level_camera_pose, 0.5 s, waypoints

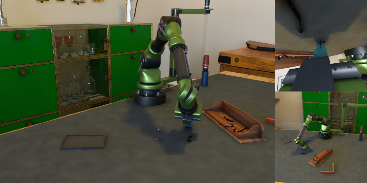R 206 422 971, 20 75 63, -95 0 31, 1. Camera 443, 0 29 96, 100 0 0
R552606493520575563405500531001

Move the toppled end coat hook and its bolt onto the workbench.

R552606493520575563405500531022
